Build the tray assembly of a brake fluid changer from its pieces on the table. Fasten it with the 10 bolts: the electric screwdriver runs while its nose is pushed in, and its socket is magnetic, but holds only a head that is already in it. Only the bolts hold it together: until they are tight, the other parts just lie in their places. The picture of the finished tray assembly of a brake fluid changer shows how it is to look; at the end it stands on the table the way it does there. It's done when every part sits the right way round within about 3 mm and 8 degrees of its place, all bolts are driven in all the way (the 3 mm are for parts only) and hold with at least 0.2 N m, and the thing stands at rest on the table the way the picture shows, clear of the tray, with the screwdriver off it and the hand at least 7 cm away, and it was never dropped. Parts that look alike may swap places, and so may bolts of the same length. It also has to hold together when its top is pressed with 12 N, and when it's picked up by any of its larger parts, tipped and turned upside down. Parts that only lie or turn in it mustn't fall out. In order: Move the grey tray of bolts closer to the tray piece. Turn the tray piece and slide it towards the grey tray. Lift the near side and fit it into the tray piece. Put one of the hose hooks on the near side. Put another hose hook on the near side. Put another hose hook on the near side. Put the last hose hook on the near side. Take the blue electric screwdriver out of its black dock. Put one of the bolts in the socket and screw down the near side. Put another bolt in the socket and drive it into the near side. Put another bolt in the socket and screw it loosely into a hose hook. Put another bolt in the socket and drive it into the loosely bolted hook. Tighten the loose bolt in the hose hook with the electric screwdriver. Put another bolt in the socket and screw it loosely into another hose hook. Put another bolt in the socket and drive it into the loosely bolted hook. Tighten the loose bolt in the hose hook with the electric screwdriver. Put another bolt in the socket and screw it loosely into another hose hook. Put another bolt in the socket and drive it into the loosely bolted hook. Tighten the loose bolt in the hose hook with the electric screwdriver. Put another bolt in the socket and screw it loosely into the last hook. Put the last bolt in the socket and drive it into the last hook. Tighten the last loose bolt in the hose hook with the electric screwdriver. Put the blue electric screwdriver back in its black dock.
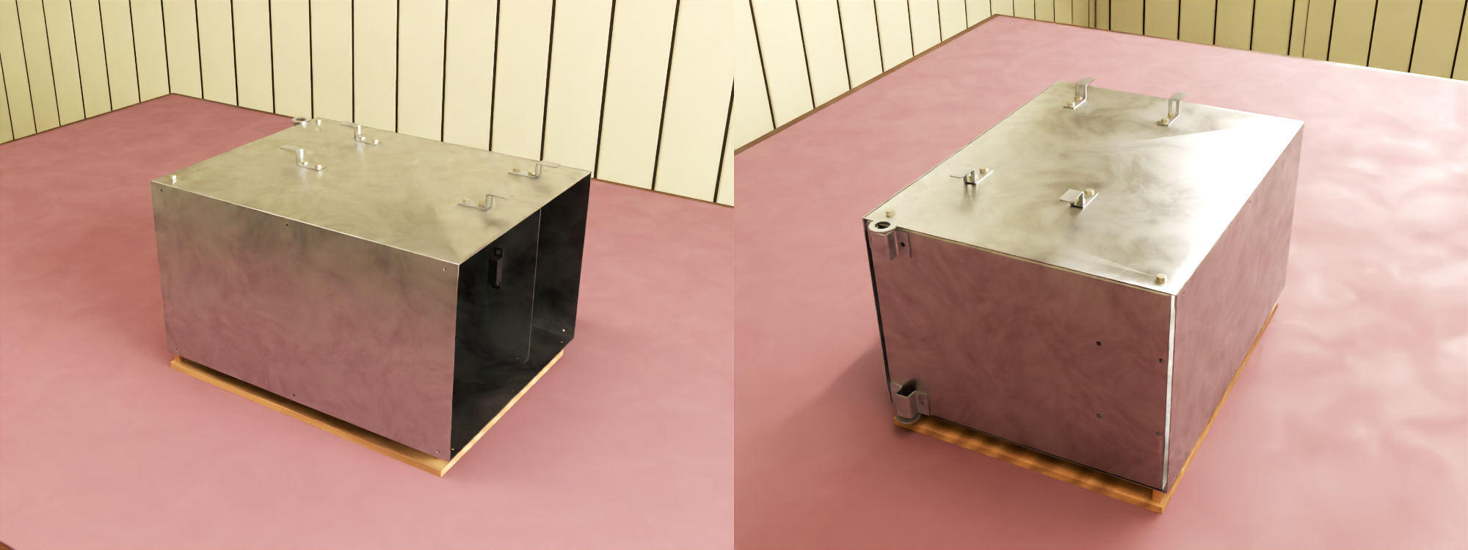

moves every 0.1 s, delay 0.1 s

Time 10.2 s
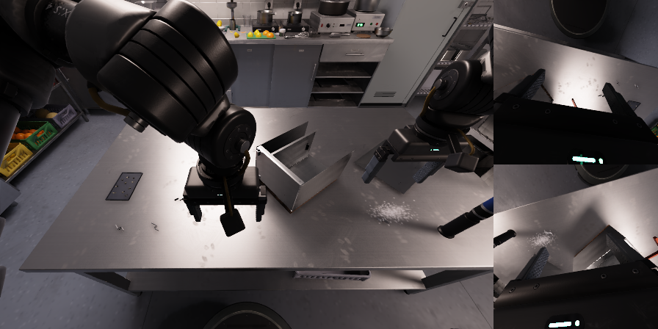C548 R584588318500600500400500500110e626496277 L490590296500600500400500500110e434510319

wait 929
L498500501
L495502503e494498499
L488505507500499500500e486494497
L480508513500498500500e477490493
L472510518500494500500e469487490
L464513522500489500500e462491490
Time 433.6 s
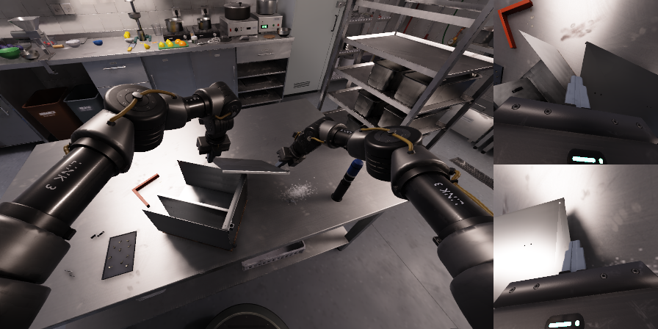C548 R534662397457588522589536527000e580574326 L462638383472595514588520542000e446553329

hold
hold
R491497499e497505500 Le499506500
hold
R491497498
hold
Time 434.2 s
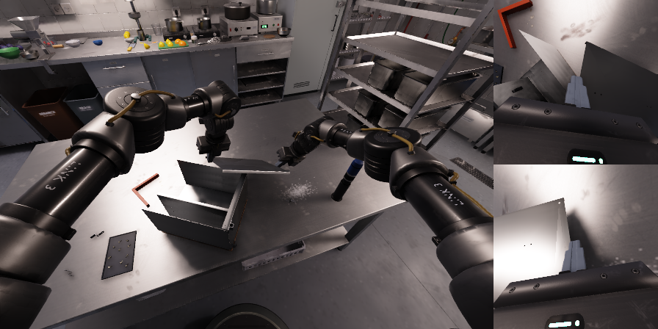C548 R534662398457588521589536527000e580575326 L462637382472595514589520542000e446554329

hold
hold
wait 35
R491495498
R491494499 L506500500501501497500
R491492501502498502500 L506498500502501497500
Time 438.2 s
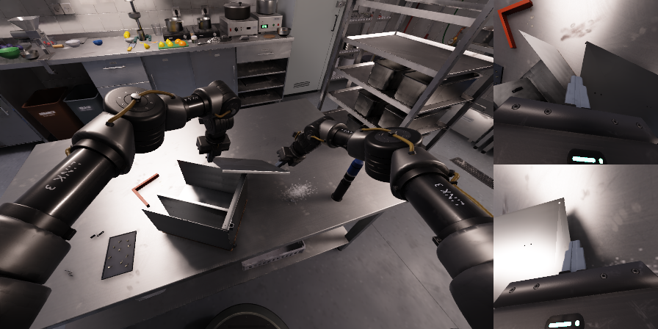C548 R534662397457588522589536527000e581575326 L462637382472595514589520542000e445554329

R491488502504498501500 L506497499504500497500
R491486501505499501500 L506497498506500496500
R491484501506499501500 L505495499507501496500
R491484501507499501500 L505494500508501496500
R491481503508499500500 L505494500508501496500
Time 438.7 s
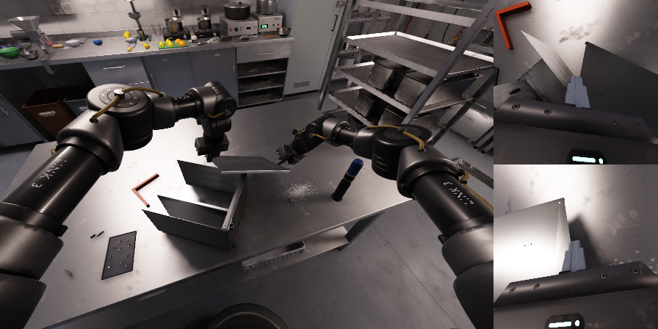C548 R534658399459587528590532530000e586572326 L461636382474594521589515543000e436552330

R491481503508499500500 L504496500508501495500
R491482502508499501500 L504495500508501495500
R490482501508499501500 L504495500508501495500
R491480502508499500500 L505494500508501496500
R491480502508499500500 L506494499508500496500
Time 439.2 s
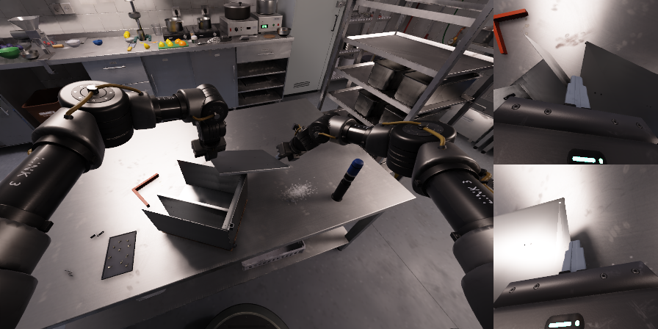C548 R534651401462584539591526534000e592569325 L460634382478592532590506544000e428551329

R490482500507499500500 L505494499508500496500
R489484498507499501500 L504496499508501495500
R487485498507498501500 L502496498507501495500
R486484497506498500500 L502495497506501496500
R486484495506499500500 L501495497506501496500
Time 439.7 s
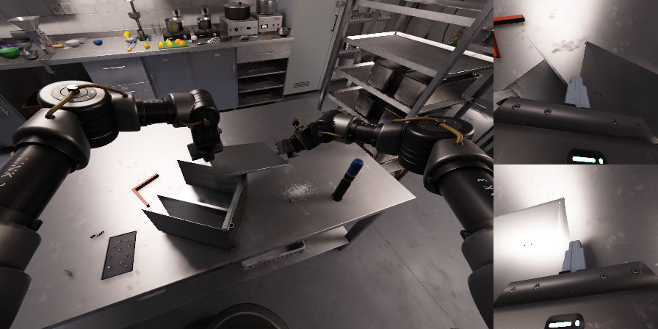C548 R533644402465579550592517536000e596565324 L458632381481588544590497544000e419551328

R487486494506499501500 L501495497507502496500
R487487493506499501500 L501496497507502496500
R486486494506499500500 L501496496507501496500
R486486495505498500500 L501496496506501496500
R486487494505498501500 L501495496506501496500
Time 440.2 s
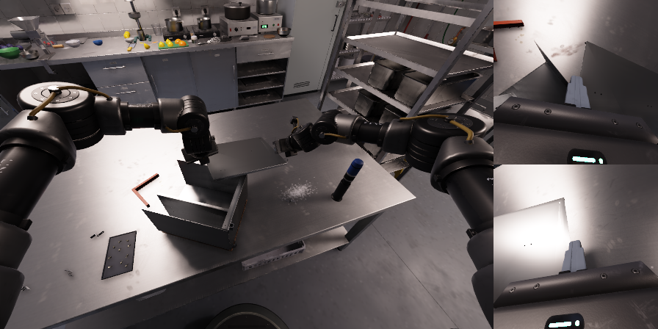C548 R530638401468575558592511536000e598564323 L456631379484583553590491542000e413551327

R486487493506499501500 L501495497506501496500
R487486493506499500500 L501496498507502496500
R486485493506499500500 L501496497507502496500
R486487494505498501500 L500495496506501496500
R486488493505498501500 L500495497506501496500
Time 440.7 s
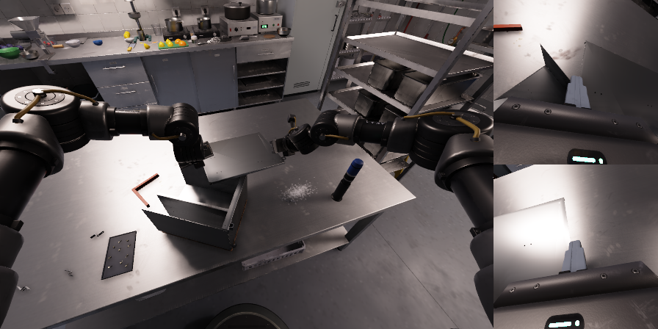C548 R528632399471570566593504537000e599562323 L453630377487578562590483540000e406552325

R487489492505499501500 L501495497506501497500
R487491492504499501500 L501495497505502497500
R486493491503499501500 L500496497504502497500
R486495491 L499497497
R486496492 L500497496
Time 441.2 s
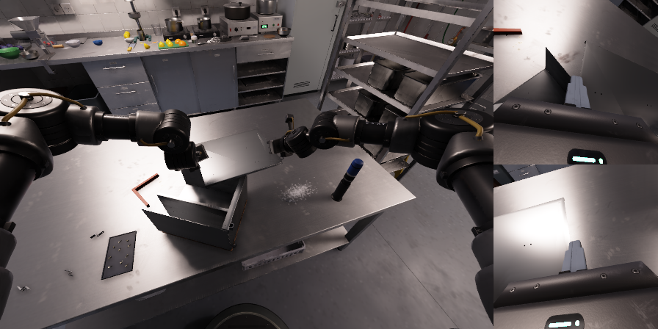C548 R525629397473565570593500536000e599561323 L450629376489574567590479538000e402552324

R486497492 L500497495
R486498492 L500498496501502498500
R486497491500499501500 L500498497
R486498491 L500497496
R486499490500499502500 L499497495
